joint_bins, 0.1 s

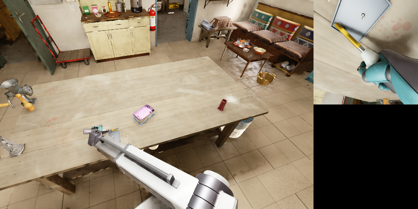R joints -39 68 155 -46 -28 -103, 705 398 68, 100 5 -5, -6 23 -97, 0, tips 37 65 102, 19 31 75, 6 29 74, -8 25 72, -21 28 72. Torso joints 685. Base. Camera 30 151 904, 65 -19 -73, -27 -96 0

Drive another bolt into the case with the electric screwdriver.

126 126 128 105 127 152 0 128 128 128 128 128 128 128 128 128 128 128 128 128 128 128 128 128 128 128
